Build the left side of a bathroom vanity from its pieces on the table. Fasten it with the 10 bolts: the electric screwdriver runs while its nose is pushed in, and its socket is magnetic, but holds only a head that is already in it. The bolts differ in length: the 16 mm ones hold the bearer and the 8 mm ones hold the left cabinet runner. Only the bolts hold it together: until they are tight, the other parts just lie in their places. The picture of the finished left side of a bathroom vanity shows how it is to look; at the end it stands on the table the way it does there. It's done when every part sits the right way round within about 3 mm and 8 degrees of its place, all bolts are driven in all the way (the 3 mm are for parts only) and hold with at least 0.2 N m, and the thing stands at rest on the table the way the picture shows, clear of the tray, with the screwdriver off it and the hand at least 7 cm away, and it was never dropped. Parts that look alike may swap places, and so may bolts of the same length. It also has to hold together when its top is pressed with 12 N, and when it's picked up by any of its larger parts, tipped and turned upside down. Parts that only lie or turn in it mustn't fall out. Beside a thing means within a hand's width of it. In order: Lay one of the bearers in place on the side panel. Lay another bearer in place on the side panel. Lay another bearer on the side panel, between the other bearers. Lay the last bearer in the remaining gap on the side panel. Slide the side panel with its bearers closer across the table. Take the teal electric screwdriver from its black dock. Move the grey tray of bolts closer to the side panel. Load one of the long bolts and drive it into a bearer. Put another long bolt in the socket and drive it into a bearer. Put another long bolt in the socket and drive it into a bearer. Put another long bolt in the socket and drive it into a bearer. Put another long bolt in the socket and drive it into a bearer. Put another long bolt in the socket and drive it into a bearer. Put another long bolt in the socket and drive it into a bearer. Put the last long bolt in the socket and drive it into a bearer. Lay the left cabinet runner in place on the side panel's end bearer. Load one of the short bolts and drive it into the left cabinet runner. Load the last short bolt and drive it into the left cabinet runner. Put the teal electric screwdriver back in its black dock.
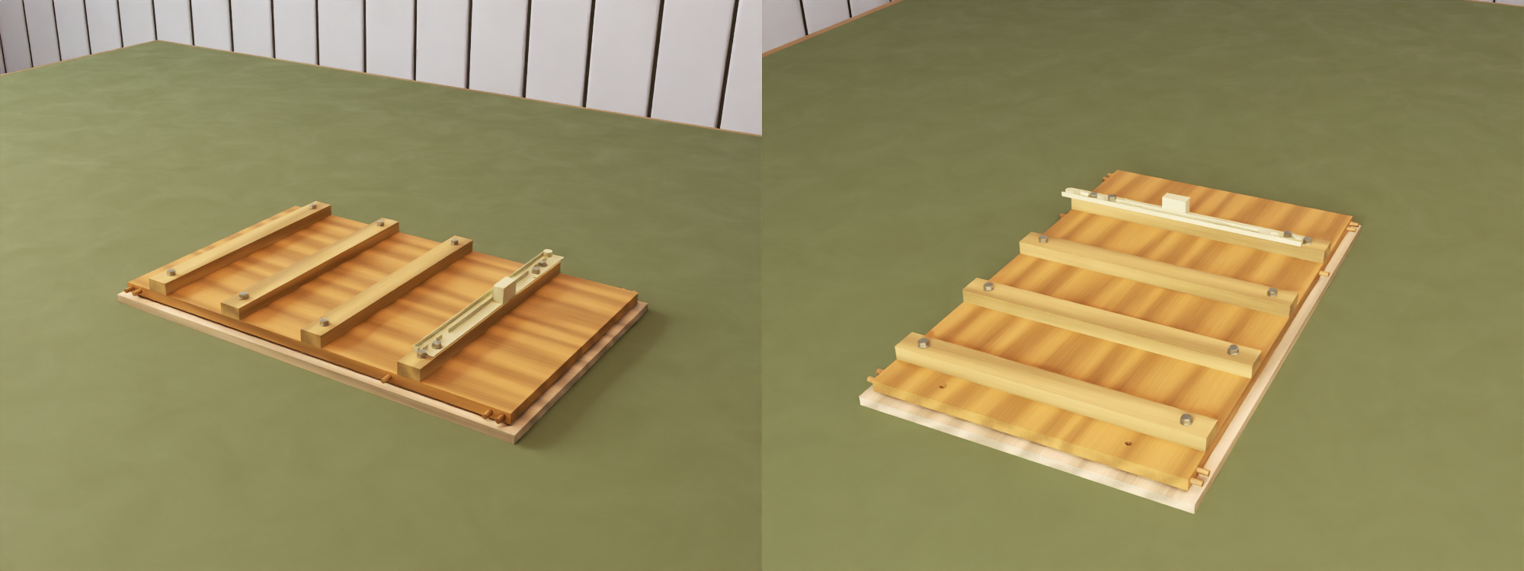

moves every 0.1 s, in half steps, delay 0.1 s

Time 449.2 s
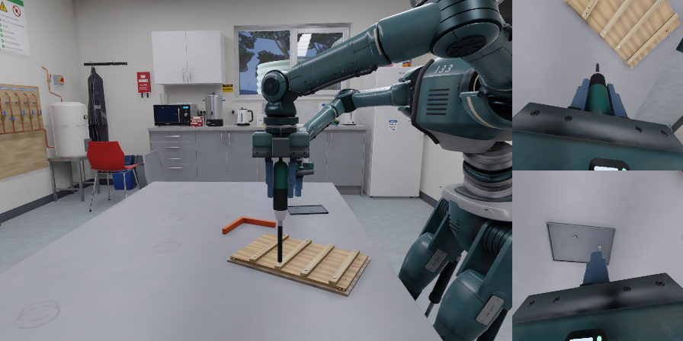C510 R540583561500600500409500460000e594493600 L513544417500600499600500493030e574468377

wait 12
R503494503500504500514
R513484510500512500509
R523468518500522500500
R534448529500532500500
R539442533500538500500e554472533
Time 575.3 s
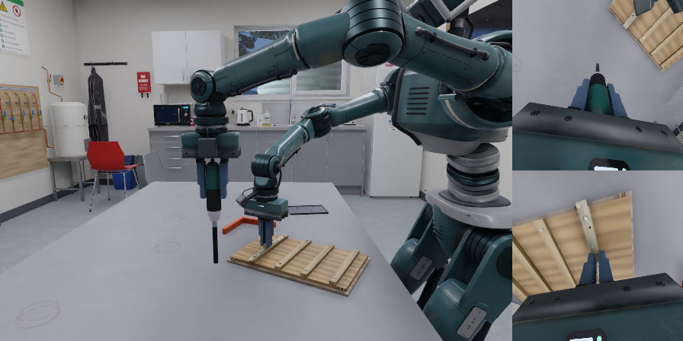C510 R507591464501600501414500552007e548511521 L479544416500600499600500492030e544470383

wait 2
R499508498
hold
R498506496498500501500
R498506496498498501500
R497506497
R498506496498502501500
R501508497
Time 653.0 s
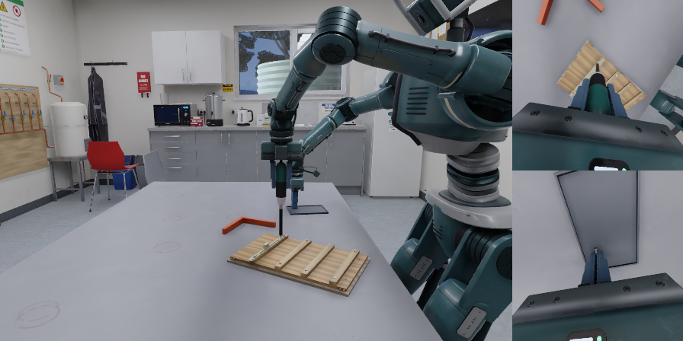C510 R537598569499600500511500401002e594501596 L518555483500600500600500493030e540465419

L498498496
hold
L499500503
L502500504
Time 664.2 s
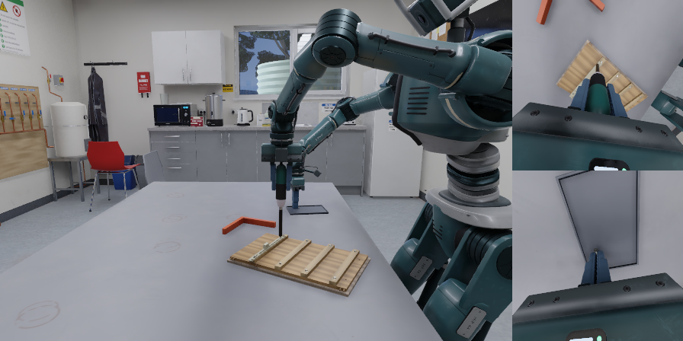C510 R538597569499600500511500401002e594501597 L518557482500600500600500493030e540466419

hold
hold
hold
L502516499
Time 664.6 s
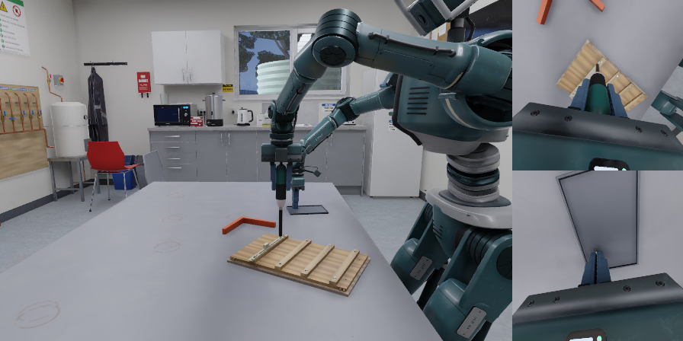C510 R538597569499600500510500401002e594501596 L518557482500600500600500493030e540466419

L503512501
L503504501
L503496501
L502494499
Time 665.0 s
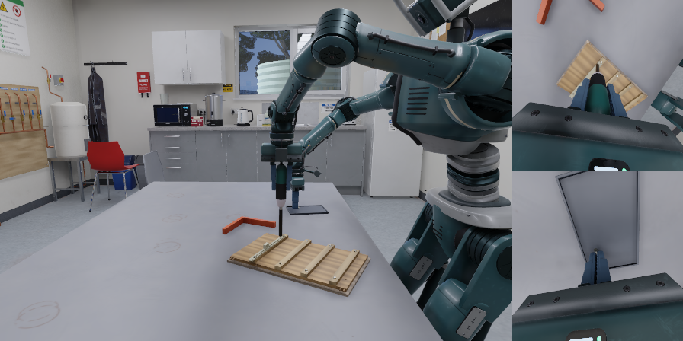C510 R538597569499600500510500401002e594501597 L518556483500600500600500493030e540466419

L500496500
L500496500
hold
L499500498
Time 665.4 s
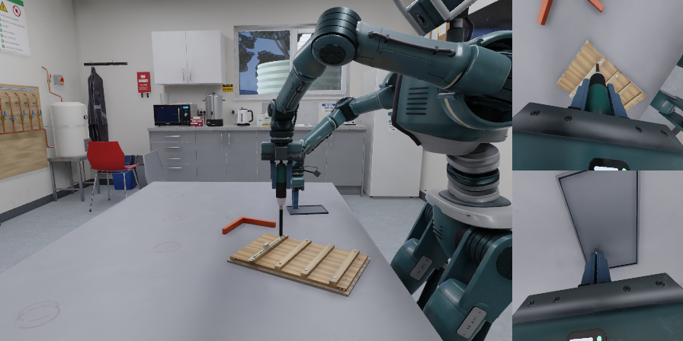C510 R538597569499600500510500401002e594501597 L518556483500600500600500493030e540466419

hold
L498502501
L502502504e502496510
L505502502
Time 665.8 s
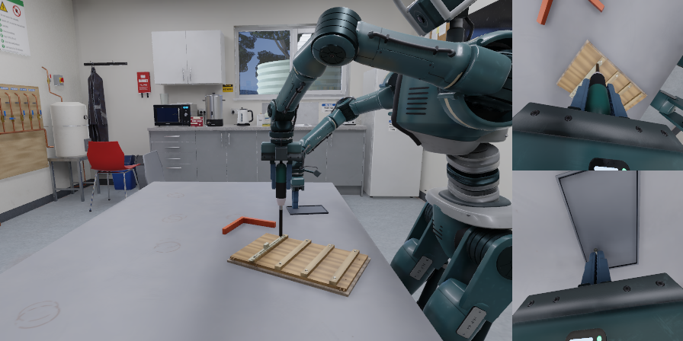C510 R538597569499600500510500401002e594501597 L518556482500600500600500493030e540465419

L506504499
L501504497
L497506497
L497508499
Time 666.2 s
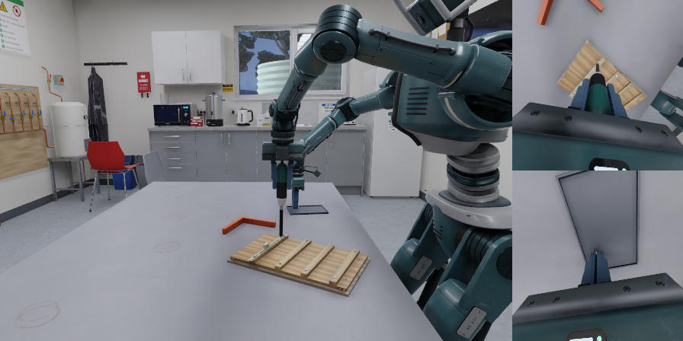C510 R538597569499600500511500401002e594501597 L518556482500600500600500493030e540465419

L499510503
L499514503
L501516502
L502514499
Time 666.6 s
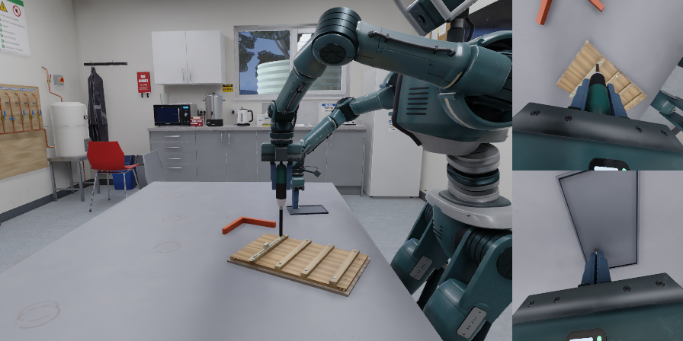C510 R538597569499600500510500401002e594501597 L518557483500600500600500493030e540466420

L502514499
hold
hold
hold
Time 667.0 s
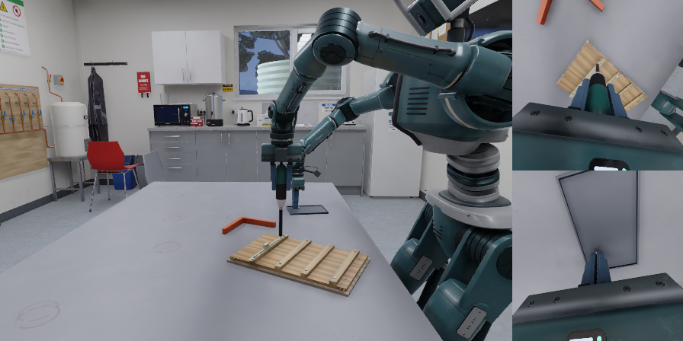C510 R538597569499600500510500401002e594501597 L518557483500600500600500493030e540466420

hold
hold
hold
hold
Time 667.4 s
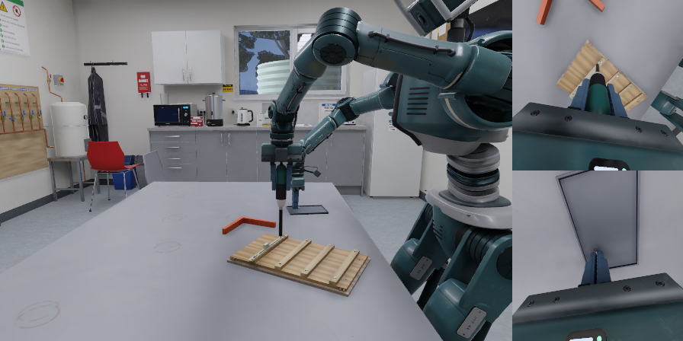C510 R538597569499600500511500401002e594501597 L518557483500600500600500493030e540466420

L502516499
hold
hold
hold
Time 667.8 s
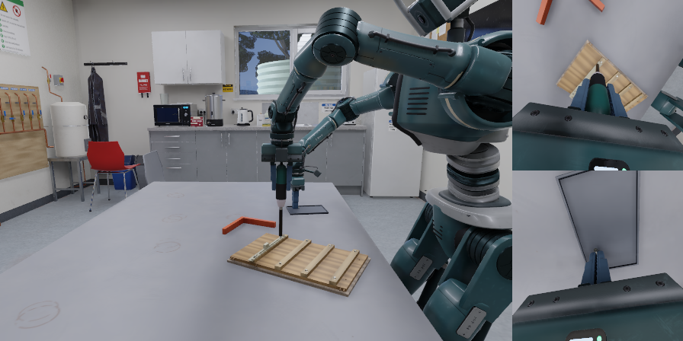C510 R538597569499600500511500401002e594501597 L518557483499600500600500493030e540466420

hold
L502518499
hold
hold
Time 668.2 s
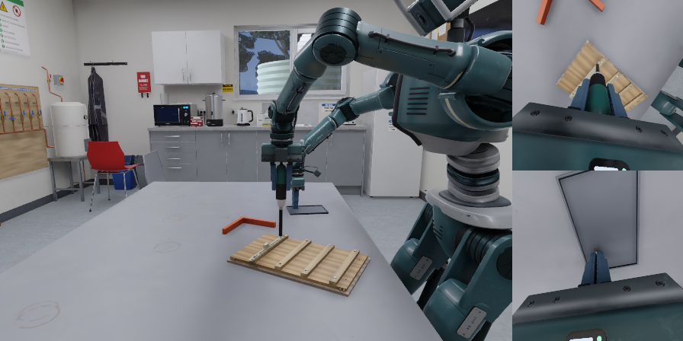C510 R538597569499600500510500401002e594501597 L518557483500600500600500493030e540466420

hold
hold
hold
hold
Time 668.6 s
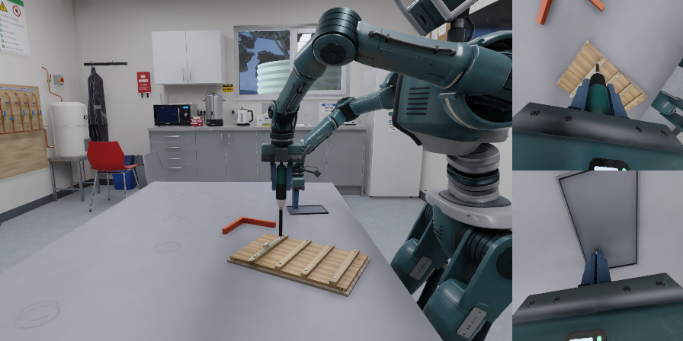C510 R538597569499600500510500401002e594501597 L518557483500600500600500493030e540466420

L500520500
hold
hold
hold
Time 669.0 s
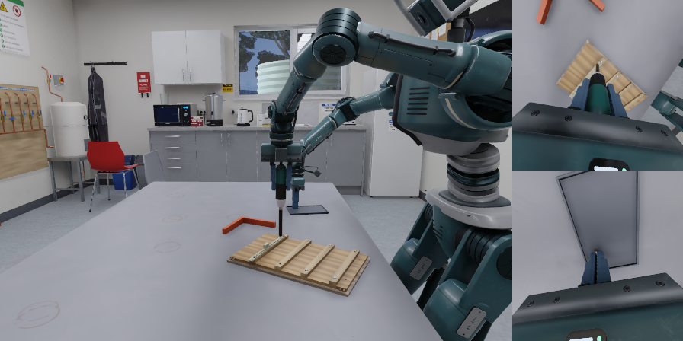C510 R538597569499600500510500401002e594501597 L518557483500600500600500494030e540466420

hold
hold
hold
hold
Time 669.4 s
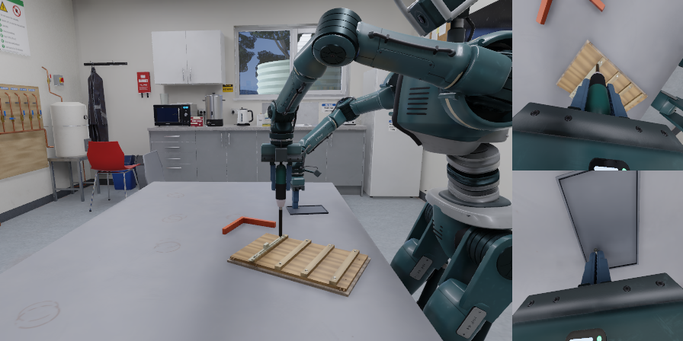C510 R538597569499600500510500401002e594501597 L518557483500600500600500494030e540466420

hold
hold
hold
hold
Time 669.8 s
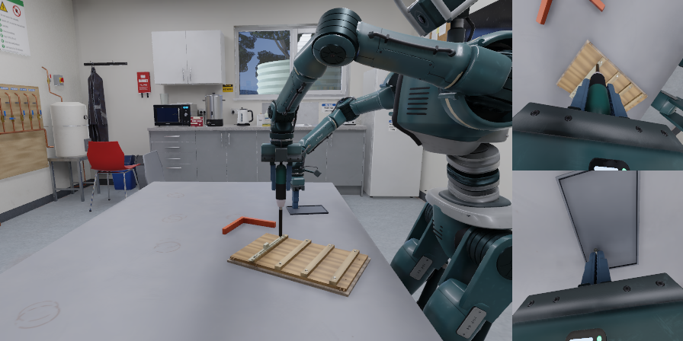C510 R538597569499600500511500401002e594501597 L518557483500600500600500494030e540466420

L502518499
L502514499
L503510501
L503504501
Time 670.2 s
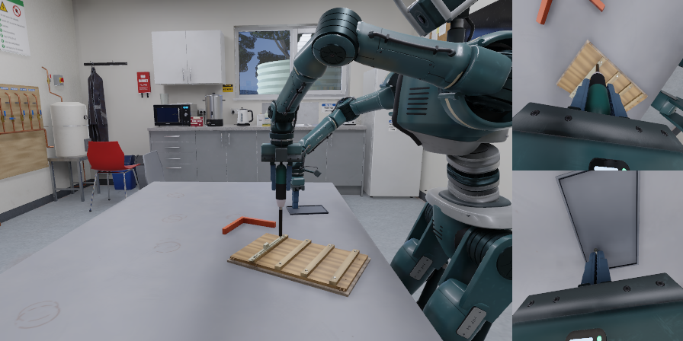C510 R538597569499600500511500401002e594501597 L518557482500600500600500493030e540466420

L503496501
L502494499
L502496499
hold
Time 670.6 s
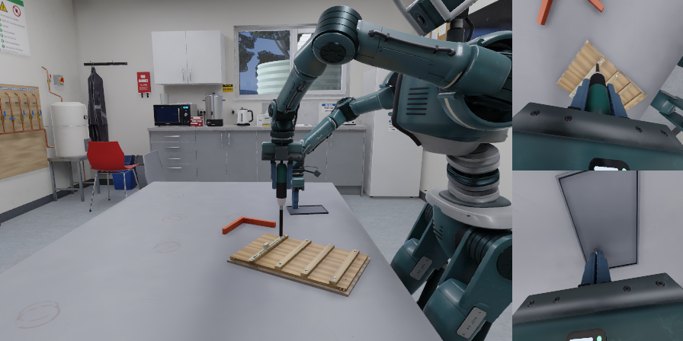C510 R538597569499600500510500401002e594501597 L518556483500600500600500493030e540465419

hold
L501498502
L501500502
L499502498
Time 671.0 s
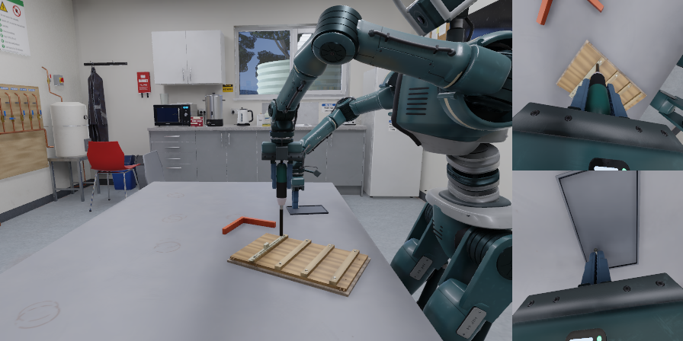C510 R538597569499600500510500401002e594501597 L518556483500600500600500493030e540465419

L498502496
L497502497
L496502500
L497502503
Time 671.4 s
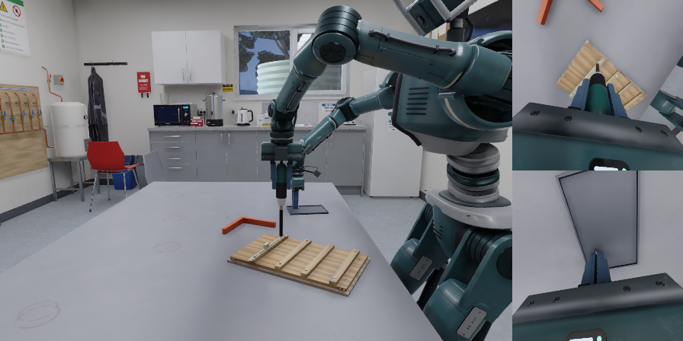C510 R538597569499600500510500401002e594501597 L518556482500600501600500493030e540465419

L502504505
L503508503
L504510500
L503512497
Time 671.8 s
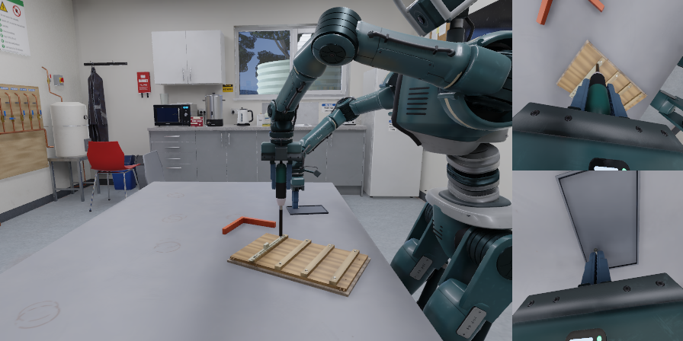C510 R538597569499600500510500401002e594501597 L518556483500600500600500493030e540466420

L501512497
L499514498
hold
L500512500
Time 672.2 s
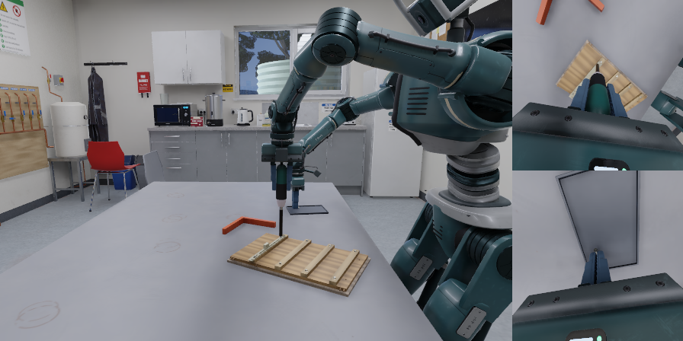C510 R538597569499600500510500401002e594501597 L518557482500600500600500493030e540466419

hold
L500514500
L501514502
hold
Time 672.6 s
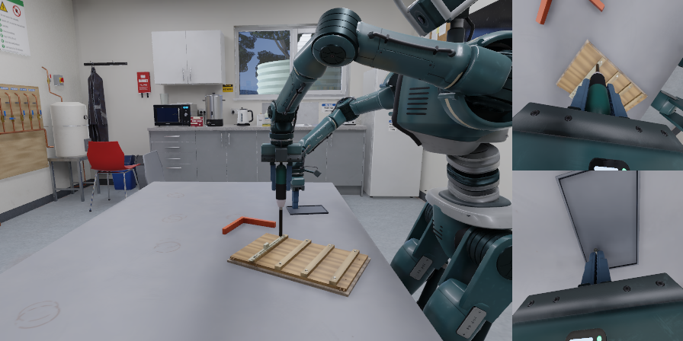C510 R538597569499600500511500401002e594501597 L518557482500600500600500494030e540466420

hold
hold
hold
hold
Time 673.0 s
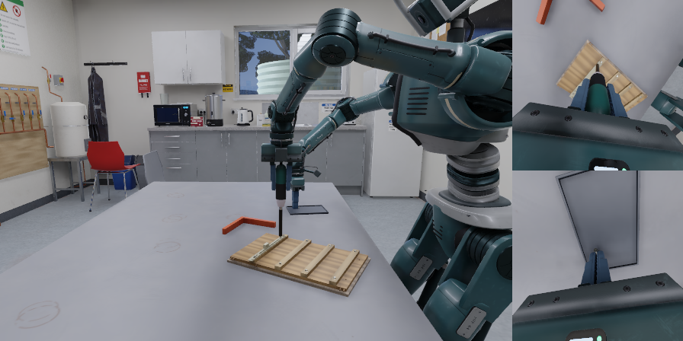C510 R538597569499600500511500401002e594501597 L518557483500600500600500494030e540466420

hold
L502514499
hold
L502516499
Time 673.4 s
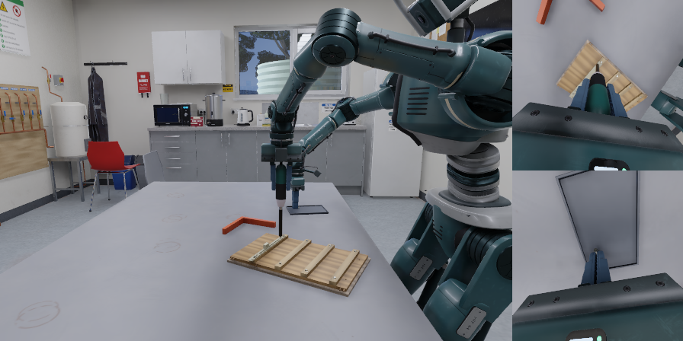C510 R538597569499600500511500401002e594501597 L518557483500600500600500494030e540466420

hold
L502518499
hold
hold
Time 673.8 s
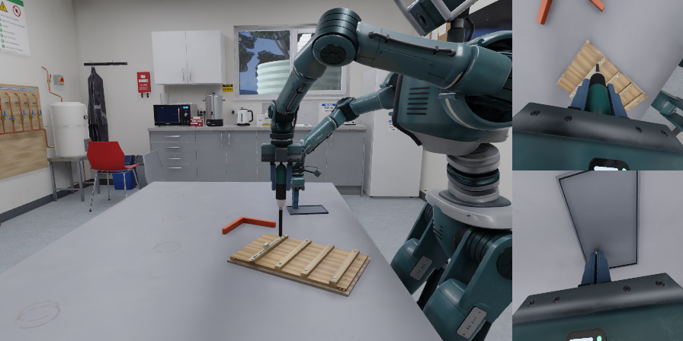C510 R538597569499600500510500401002e594501597 L518557482500600500600500494030e540466420

hold
hold
hold
hold
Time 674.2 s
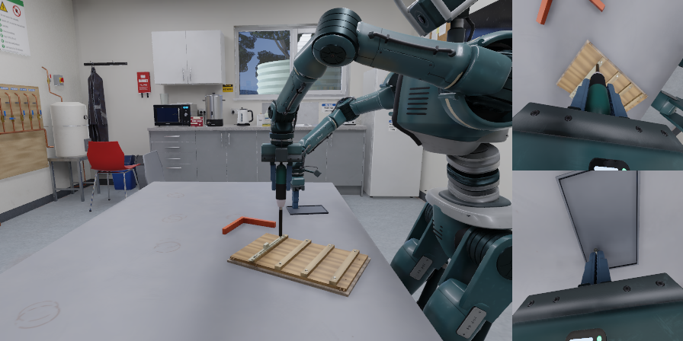C510 R538597569499600500510500401002e594501597 L518557482500600500600500493030e540466420

L503518501
hold
hold
hold
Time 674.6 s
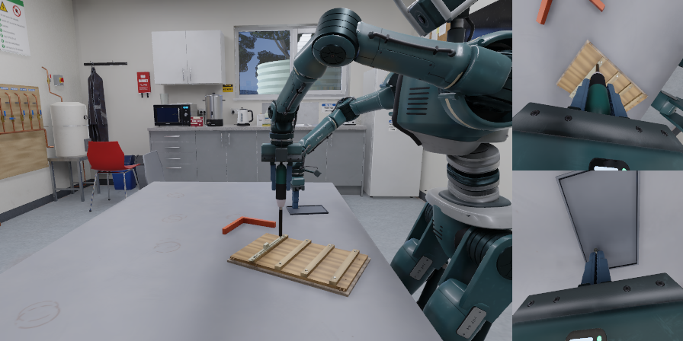C510 R538597569499600500511500401002e594501597 L518557483500600500600500494030e540466420

hold
hold
hold
hold
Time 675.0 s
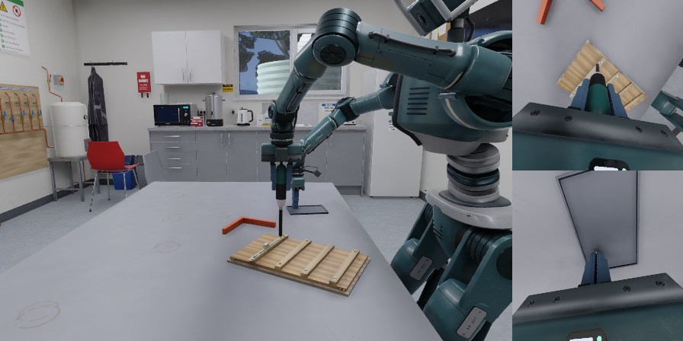C510 R538597569499600500511500401002e594501597 L518557483499600500600501494030e540466420

hold
hold
L502516499
L502514499
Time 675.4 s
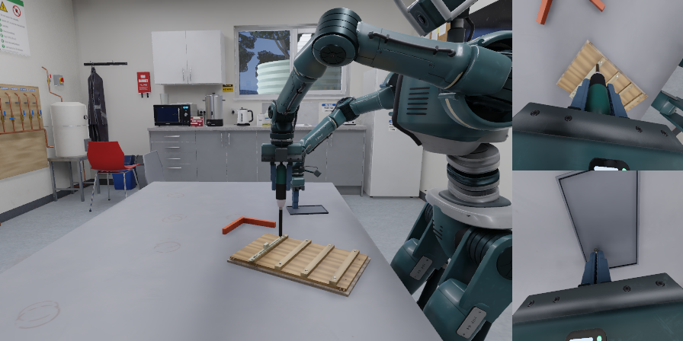C510 R538597569499600500510500401002e594501597 L518557483499600500600501494030e540466420

L502510499
L502506499
L502500499
L502496499
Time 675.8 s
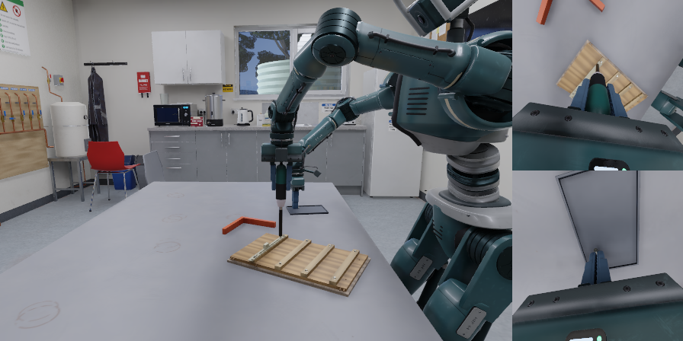C510 R538597569499600500510500401002e594501597 L518557482500600500600500493030e540466419

L502496499
L502496499
hold
hold
